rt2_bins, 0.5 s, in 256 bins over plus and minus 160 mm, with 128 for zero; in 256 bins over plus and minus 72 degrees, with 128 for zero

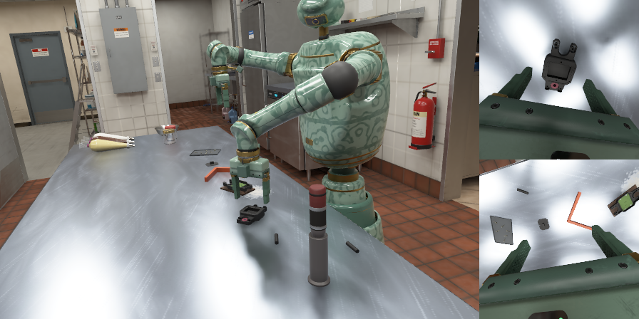R 439 -224 289, -1 0 -100, 0 100 0, 110. L 498 287 63, 0 0 -100, -67 74 0, 91. Base. Camera 785 1241 480, -25 -93 -28, -96 28 -8

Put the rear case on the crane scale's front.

0 128 128 128 128 128 128 0 130 129 109 128 128 128 67 128 128 128
